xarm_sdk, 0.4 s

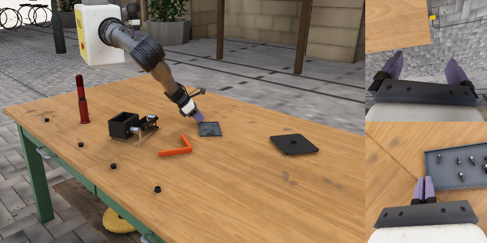R 342 -477 786, 63 -24 -74, -35 -94 2, 3. L 313 454 1049, 0 0 -100, 0 100 0, 94. Base. Camera -280 -1734 1363, 36 85 -39, 92 -40 -2
right.set_servo_cartesian([342.3, -477.0, 786.2, 178.6, -42.2, -19.3])
right.set_gripper_position(25)
left.set_servo_cartesian([313.2, 453.9, 1048.5, 180.0, 0.0, -179.9])
left.set_gripper_position(850)
base.move(0.0, 0.0, 0.0)

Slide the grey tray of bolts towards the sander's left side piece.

right.set_servo_cartesian([339.4, -432.9, 784.4, 180.0, -42.0, -18.1])
right.set_gripper_position(1)
left.set_servo_cartesian([312.9, 455.6, 1049.0, 179.9, 0.0, -179.9])
base.move(0.1, 0.0, 0.0)
